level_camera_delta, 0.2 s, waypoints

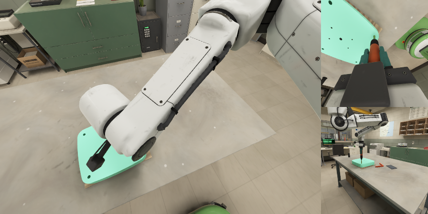R -95 394 105, -1 100 -1, 94 0 -35, 30. Base. Head -20 56. Camera 1370, 0 83 56, 100 0 0

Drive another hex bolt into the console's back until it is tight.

R500500499501500500471
